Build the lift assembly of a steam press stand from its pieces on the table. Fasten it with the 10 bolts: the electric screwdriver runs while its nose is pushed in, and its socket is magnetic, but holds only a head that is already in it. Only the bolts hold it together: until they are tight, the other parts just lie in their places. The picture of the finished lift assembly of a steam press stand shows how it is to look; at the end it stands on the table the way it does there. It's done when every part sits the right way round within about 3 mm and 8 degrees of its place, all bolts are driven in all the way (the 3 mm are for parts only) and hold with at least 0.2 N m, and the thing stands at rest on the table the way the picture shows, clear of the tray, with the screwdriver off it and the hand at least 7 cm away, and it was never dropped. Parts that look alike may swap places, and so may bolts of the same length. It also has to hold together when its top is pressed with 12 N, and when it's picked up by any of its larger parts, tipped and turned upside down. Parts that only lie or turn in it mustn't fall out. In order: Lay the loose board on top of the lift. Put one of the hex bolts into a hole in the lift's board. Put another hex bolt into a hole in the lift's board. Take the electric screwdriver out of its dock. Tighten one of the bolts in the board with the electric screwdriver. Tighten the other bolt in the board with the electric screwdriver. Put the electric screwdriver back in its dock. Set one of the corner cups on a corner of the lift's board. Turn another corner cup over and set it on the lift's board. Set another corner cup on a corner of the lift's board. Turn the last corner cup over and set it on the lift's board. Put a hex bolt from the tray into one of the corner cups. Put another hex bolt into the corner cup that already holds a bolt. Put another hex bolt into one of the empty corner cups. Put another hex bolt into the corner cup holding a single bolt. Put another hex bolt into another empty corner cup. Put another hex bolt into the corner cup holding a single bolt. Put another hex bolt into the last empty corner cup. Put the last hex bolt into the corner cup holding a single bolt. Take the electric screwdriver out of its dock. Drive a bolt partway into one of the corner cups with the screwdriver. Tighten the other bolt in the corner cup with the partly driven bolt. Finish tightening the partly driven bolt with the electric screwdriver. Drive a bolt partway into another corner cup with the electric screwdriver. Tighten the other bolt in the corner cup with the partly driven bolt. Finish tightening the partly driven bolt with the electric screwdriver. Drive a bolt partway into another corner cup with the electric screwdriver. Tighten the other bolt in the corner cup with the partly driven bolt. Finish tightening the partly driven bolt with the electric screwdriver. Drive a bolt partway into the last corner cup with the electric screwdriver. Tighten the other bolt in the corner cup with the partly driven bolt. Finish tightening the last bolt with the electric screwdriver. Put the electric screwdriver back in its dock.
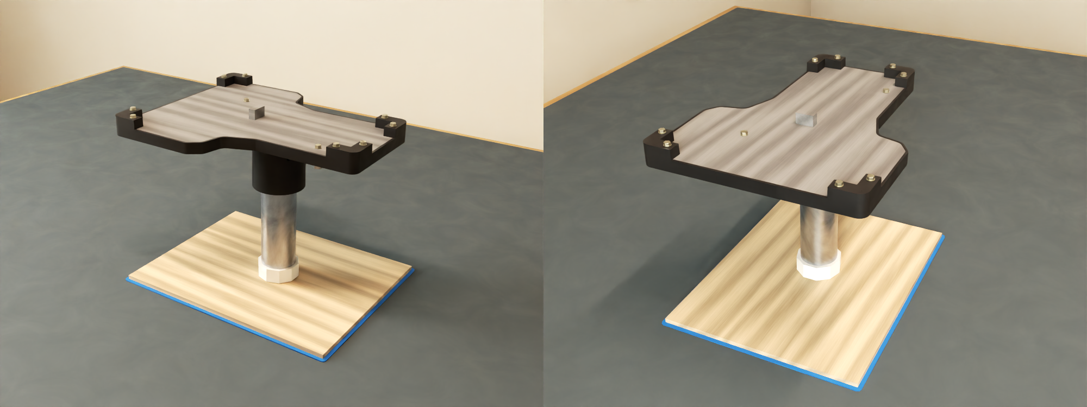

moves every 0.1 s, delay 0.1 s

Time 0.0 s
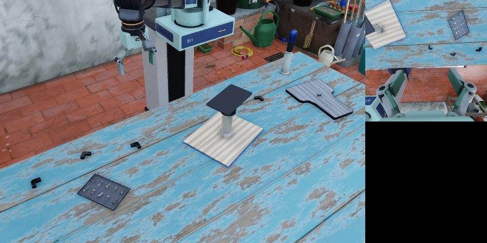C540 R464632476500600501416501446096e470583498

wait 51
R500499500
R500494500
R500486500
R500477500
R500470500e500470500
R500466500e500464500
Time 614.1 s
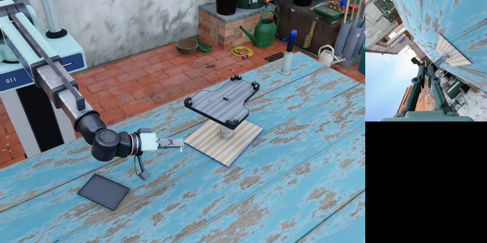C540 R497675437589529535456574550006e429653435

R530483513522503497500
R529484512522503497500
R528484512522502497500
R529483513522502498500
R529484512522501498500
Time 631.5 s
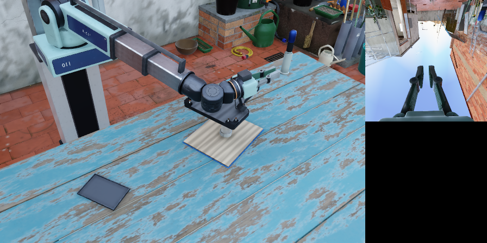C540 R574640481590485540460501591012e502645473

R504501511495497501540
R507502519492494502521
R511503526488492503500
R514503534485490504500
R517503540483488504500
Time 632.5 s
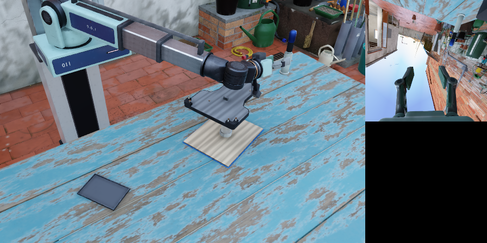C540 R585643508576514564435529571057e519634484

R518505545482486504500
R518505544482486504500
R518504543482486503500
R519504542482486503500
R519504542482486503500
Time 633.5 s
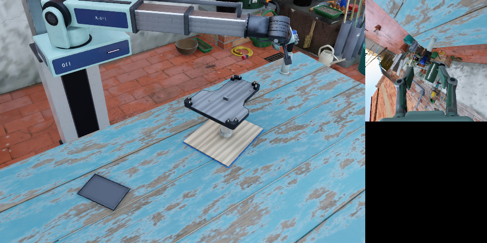C540 R603647548541561568412545512057e554614514

R519504542482486503500
R519503541482487503500
R518504542482487503500
R518505543482487503500
R517505544482486503500
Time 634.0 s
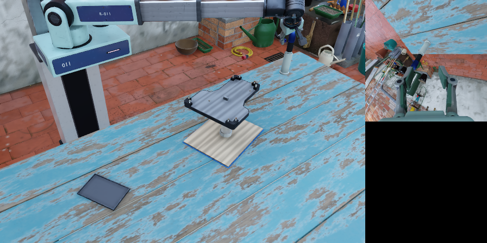C540 R612649568524580555410540480057e571606537

R517505544482487503500
R518505545482487504500
R520505545481487504500
R521504545481487503500
R520504544481488503500
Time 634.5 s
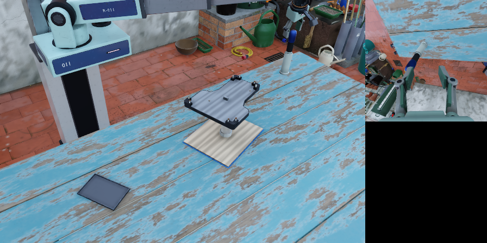C540 R620651588509594533416525452057e588601566

R518503543481489503500
R517505540482490503500
R515506536484491503500
R512508529488493502500
R509509520492495501500
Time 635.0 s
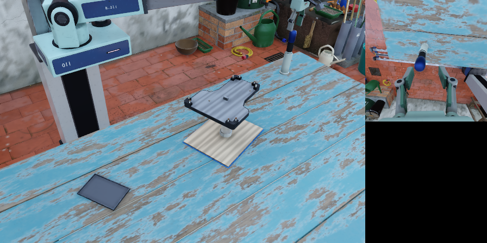C540 R628654607501600506425505434057e602599597

R506508511
R503505504498499500500
R501503501
hold
hold
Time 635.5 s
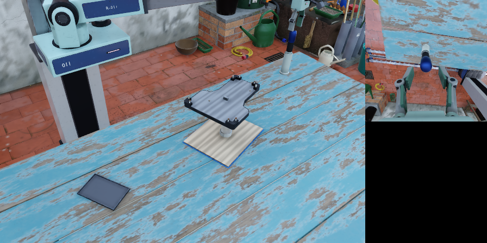C540 R630657611501600500427501432057e605602606

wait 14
R500501501
R500504502501500500500
R499508502
R499515501502500499500
R499522500
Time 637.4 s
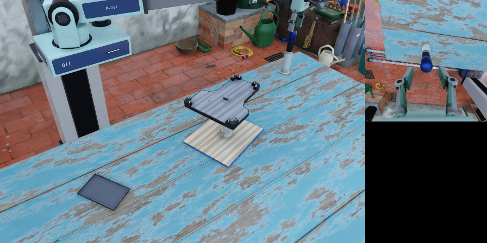C540 R630658611501600501427501432057e605603606

R499527500
R499529501501500500500
R499526501
R499518501
R499511500
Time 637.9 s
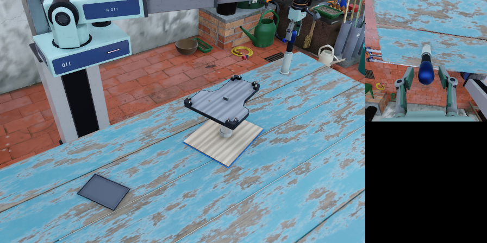C540 R630669612501600503427503432057e604613605

R500506501
hold
hold
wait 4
R500500500500500500460
R500500500500500500460
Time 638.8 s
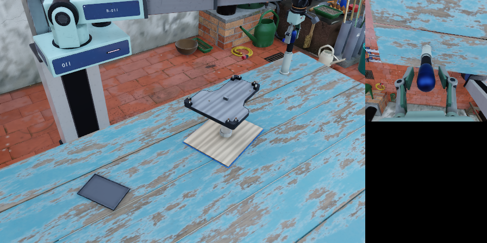C540 R630672612501600503427503432057e604616605

R500500500500500500460
R500500500500500500460
R500500500500500500466
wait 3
R500498500
R500492500
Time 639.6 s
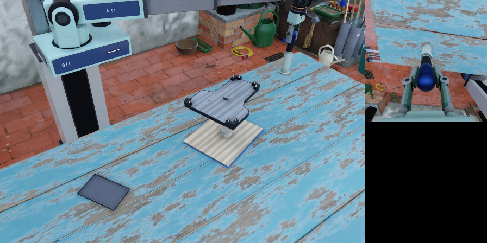C540 R630672612501600503427503432034e604616605

R500482500
R500467500499500500500
R500454501
R502445503499500501500
R503442503499500501500
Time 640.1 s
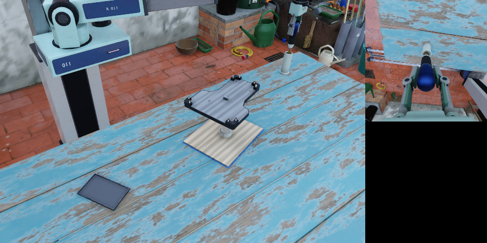C540 R630660612501600503427503432034e604607606

R503449502
R501461501499500500500
R500475500499500500500
R500487500
hold
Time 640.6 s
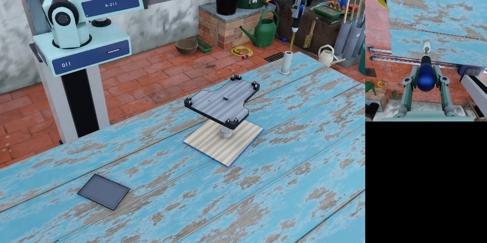C540 R631641613500600501427501432034e605589607

hold
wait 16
R499498499
R497498498
R493496493
R488495487500499500500
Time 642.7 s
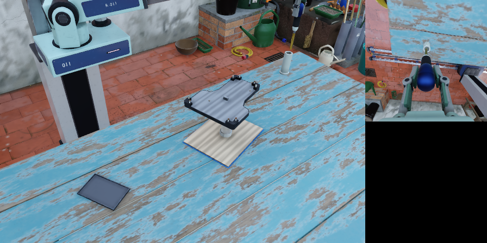C540 R630641613500600501427501432034e605587607

R481491477500499501500
R473488468500498501500
R467487460
R463487455500498501500
R462488453
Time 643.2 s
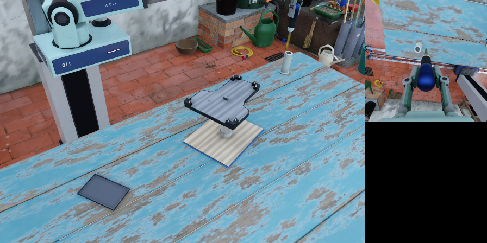C540 R621637601500600501428500430034e596584597

R461489452
R461490453500499501500
R461489453
R461488455
R460488455500499500500
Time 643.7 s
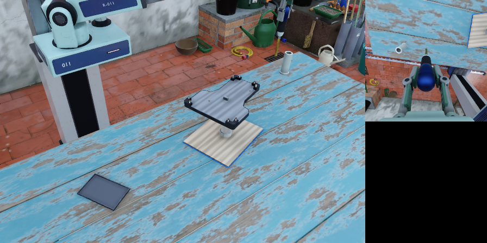C540 R603632580498600502429500429034e579581577

R459488455
R458488455
R458488455
R458487455
R459487453500501501500
